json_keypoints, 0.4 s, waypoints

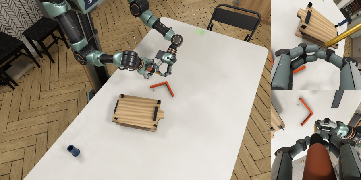R 535 -133 308, 20 57 -80, -24 82 53, 18, tips 0 -18 145, 12 16 146, -12 18 146. L 562 -62 195, -4 -81 -58, -76 -36 54, 0, tips 0 6 129, 12 -3 130, -12 -3 130. Base. Camera 828 -720 1088, -32 45 -83, 86 52 -5
{"right": {"points": [511.1, -201.6, 403.2, 540.0, -148.7, 297.7, 531.0, -117.4, 317.9], "thumb": [0.0, -18.4, 144.7], "index": [11.5, 16.0, 145.6], "middle": [-11.5, 18.0, 145.9]}, "left": {"points": [565.9, 35.3, 264.9, 554.0, -65.7, 200.5, 569.2, -58.6, 189.6], "thumb": [0.0, 6.1, 128.5], "index": [11.5, -3.1, 129.9], "middle": [-11.5, -3.4, 129.8]}, "base": [0.0, 0.0, 0.000]}

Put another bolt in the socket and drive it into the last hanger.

{"right": {"points": [515.5, -201.2, 397.3, 542.8, -142.6, 295.4, 537.1, -122.8, 308.1], "thumb": [0.0, 12.6, 128.7], "index": [11.5, -5.5, 136.1], "middle": [-11.5, -9.9, 132.0]}, "left": {"points": [565.5, 35.5, 265.2, 553.6, -65.4, 200.7, 568.9, -58.3, 189.9], "thumb": [0.0, 3.7, 127.0], "index": [11.5, -2.2, 129.5], "middle": [-11.5, -2.0, 128.6]}, "base": [-0.1, 0.0, 0.000]}
